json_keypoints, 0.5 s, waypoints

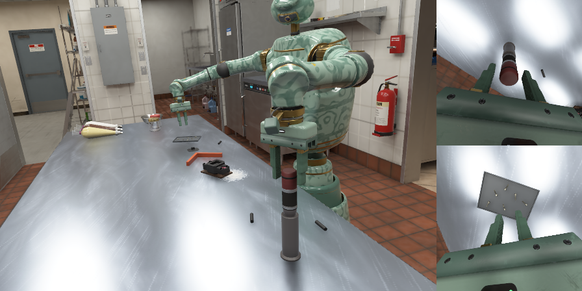R 492 -560 91, -2 21 -98, 99 11 0, 24. L 471 651 205, 0 0 -100, 48 -88 0, 52. Base. Camera 785 1241 480, -25 -93 -28, -96 28 -8
{"right": {"points": [495.3, -584.8, 208.4, 470.2, -562.2, 91.2, 514.4, -557.4, 91.0]}, "left": {"points": [470.9, 650.7, 324.9, 488.0, 619.3, 204.8, 453.6, 682.6, 204.9]}, "base": [0.0, 0.0, 0.000]}

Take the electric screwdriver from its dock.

{"right": {"points": [495.3, -584.8, 208.4, 470.2, -562.3, 91.1, 514.4, -557.5, 91.0]}, "left": {"points": [470.1, 651.2, 273.8, 485.4, 622.3, 153.7, 454.4, 680.6, 153.9]}}
